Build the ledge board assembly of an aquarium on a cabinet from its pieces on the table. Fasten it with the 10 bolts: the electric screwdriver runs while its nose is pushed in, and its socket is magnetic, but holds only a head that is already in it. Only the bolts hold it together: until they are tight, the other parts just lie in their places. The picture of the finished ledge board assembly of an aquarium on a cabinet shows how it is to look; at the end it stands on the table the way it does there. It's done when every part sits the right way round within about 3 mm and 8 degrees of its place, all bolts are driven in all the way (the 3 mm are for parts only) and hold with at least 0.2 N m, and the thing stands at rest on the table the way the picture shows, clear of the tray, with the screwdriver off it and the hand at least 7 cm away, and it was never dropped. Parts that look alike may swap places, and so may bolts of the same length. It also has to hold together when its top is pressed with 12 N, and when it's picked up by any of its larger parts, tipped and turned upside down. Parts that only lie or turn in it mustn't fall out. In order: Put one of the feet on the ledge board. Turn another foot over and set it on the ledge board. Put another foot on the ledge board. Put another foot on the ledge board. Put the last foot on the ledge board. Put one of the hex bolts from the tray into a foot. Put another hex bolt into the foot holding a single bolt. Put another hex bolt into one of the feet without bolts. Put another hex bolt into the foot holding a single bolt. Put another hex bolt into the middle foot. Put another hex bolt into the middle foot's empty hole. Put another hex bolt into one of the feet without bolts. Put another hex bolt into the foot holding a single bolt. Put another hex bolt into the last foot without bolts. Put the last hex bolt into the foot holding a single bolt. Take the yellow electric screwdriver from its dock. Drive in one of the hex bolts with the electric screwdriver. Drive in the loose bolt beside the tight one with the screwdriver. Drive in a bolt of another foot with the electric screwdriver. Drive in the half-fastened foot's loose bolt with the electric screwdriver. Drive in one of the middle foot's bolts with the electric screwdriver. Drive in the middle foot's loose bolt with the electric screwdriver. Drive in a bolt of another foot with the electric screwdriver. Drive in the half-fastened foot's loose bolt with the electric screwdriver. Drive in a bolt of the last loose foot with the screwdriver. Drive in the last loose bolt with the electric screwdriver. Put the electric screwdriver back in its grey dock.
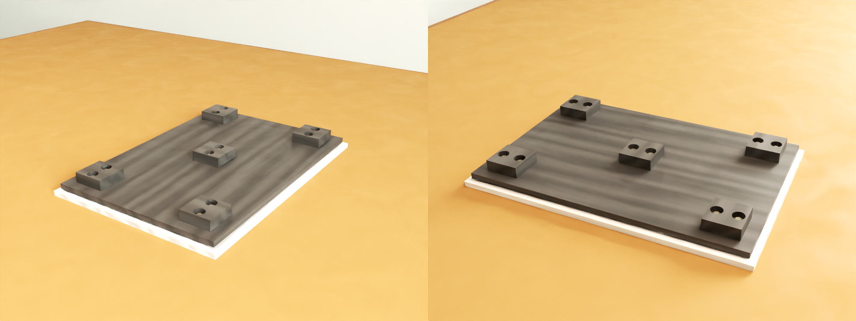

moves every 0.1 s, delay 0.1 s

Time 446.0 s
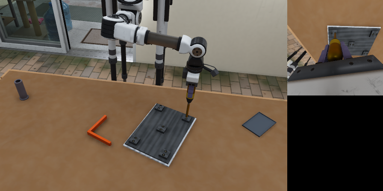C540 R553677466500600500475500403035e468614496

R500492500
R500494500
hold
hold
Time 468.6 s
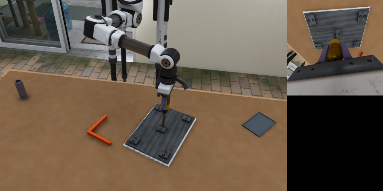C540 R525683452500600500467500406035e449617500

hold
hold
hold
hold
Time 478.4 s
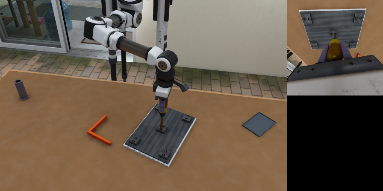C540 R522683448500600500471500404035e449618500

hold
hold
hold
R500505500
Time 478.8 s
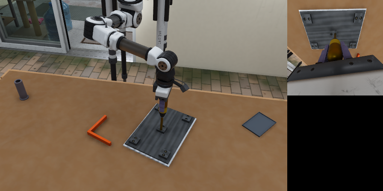C540 R522683448500600500471500404035e449618500

hold
R500506500
hold
hold
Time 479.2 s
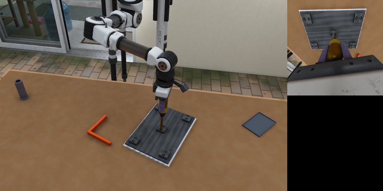C540 R522683448500600500471500404035e448618500

hold
hold
hold
hold
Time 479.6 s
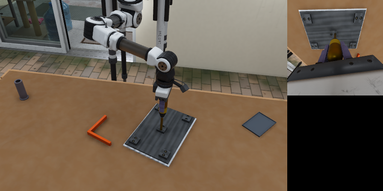C540 R522684448500600500471500404035e448618500

R501506500
hold
hold
hold
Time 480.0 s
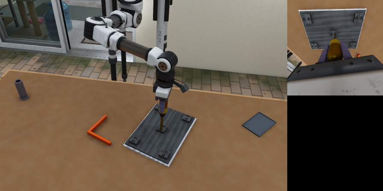C540 R522684448500600500471500404035e449618500

hold
R500505500
hold
R500503500500499499500
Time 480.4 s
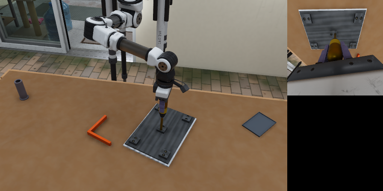C540 R522684448500600500472500404035e449619500

R501500500500496499500
R501497500
R501494500
R501495500500499499500
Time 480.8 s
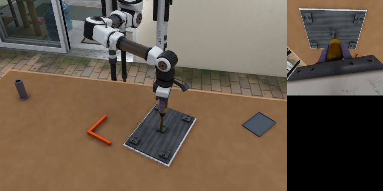C540 R522683448500600500474500403035e449618500

hold
R500497500
hold
hold
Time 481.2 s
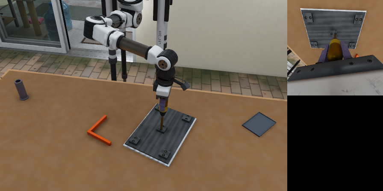C540 R522682448500600500475500403035e448618500

hold
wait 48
R500497500
R500495500
R500493499
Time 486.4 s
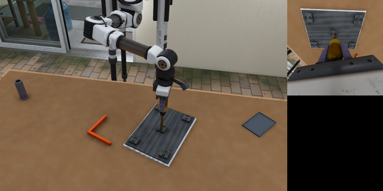C540 R522681448500600500475500403035e448618500

R500491496500501500500
R501491487
R503492477500502500500
R504494466500503500500
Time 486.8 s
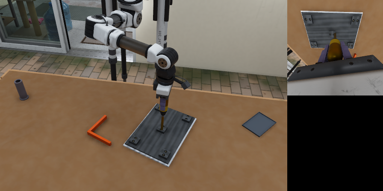C540 R523678444501600500474500403035e450617500

R505495458500503500500
R505496455500503500500
R505497456499504500500
R503501464499503501500
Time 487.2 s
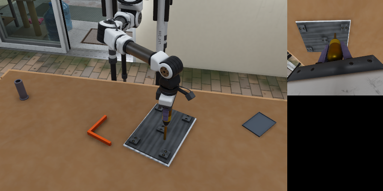C540 R525677426501600501470501405035e463620495

R503504472499502501500
R501507483
R500508493499501500500
R499505499
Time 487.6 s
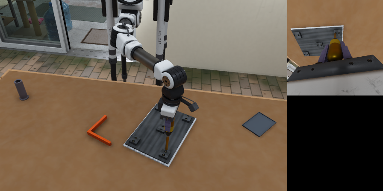C540 R526679416500600500467500406035e477624493

hold
hold
R500499500
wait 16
R499501500
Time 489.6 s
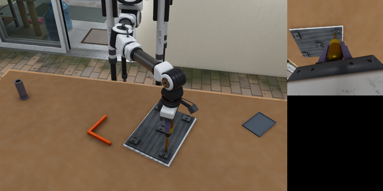C540 R526680416500600500466500406035e477624493

hold
R499501500
R500501500
R500502500
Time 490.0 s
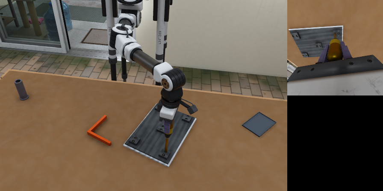C540 R526681416500600500466500406035e476625493

R500503501
R501505501
R500507500
R500508500
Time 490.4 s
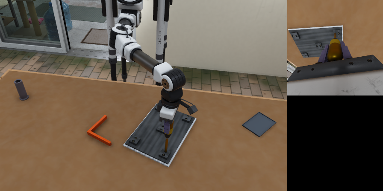C540 R526682417500600500466500406035e476625492

R501508500
R500507500
hold
hold
